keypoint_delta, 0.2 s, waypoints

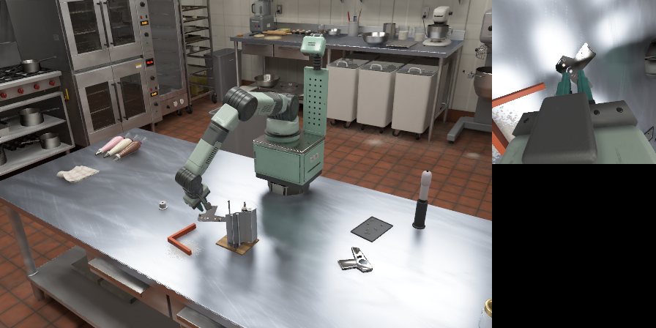R -211 870 1457, 10 83 55, 66 -47 59, 16. Camera 947, -2 43 90, 100 4 0

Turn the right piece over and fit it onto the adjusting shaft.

R497495512495506488503512483
